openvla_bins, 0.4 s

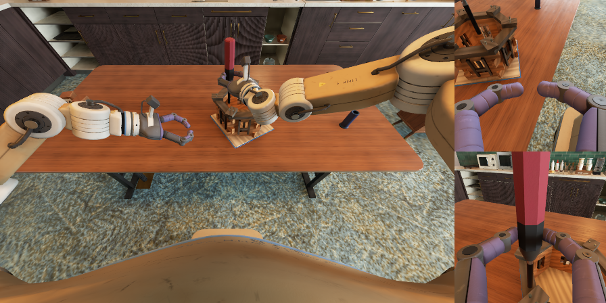R 9 -269 532, -35 -68 65, 94 -27 23, 23, tips 0 -20 146, 0 19 146. L -112 -70 477, 79 -1 61, 41 75 -52, 15, tips 0 16 130, 0 -15 130. Base. Head 0 55. Camera 621, 0 -57 -82

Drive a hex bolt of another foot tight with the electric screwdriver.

128 130 131 128 128 128 16 128 128 128 128 128 128 128 128 128 128 128 128 30 128 128 128 128 128 128 128 128 128 128 128
